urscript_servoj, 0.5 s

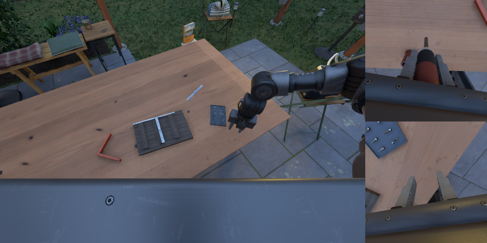R joints 84 37 -117 108 -62 -14 0, 450 -270 109, -2 0 -100, -36 -93 1, 40. L joints 61 117 -80 137 -70 -3 -50, 164 553 262, -1 0 -100, 32 -95 -1, 32. Torso joints 832. Base. Head 0 60. Camera 130 -1 750, 49 0 -87, 0 -100 0
servoj([1.4619, 0.6468, -2.0376, 1.8930, -1.0852, -0.2389, 0.0072]) # right
rq_move(163) # right
servoj([1.0654, 2.0439, -1.4025, 2.3993, -1.2151, -0.0531, -0.8813]) # left
rq_move(181) # left
set_torso([0.832])
set_base([0.000, 0.000, 0.0000])
set_head([-0.0016, 1.0468])

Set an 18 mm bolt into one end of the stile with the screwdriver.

servoj([1.4631, 0.6214, -2.0305, 1.8873, -1.0920, -0.2380, 0.0110]) # right
servoj([1.0745, 2.0998, -1.4438, 2.4030, -1.1808, -0.0565, -0.9139]) # left
rq_move(231) # left
set_base([-0.001, 0.000, 0.0011])
set_head([0.0005, 1.0464])
